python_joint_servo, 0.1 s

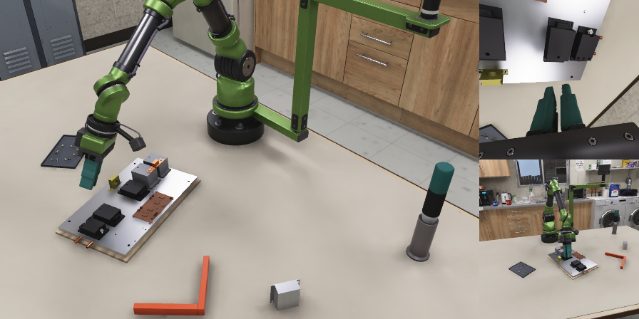R joints -13 25 -5 108 -17 28 59, 485 51 96, 41 -5 -91, 69 67 28, 11. Camera 781 890 757, -54 -60 -59, -74 67 0
arm.servo_j([-0.225, 0.433, -0.089, 1.889, -0.293, 0.483, 1.023])
arm.gripper.move(0.011)

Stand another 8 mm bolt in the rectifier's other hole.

arm.servo_j([0.062, 0.365, 0.072, 2.018, -0.162, 0.297, 0.771])
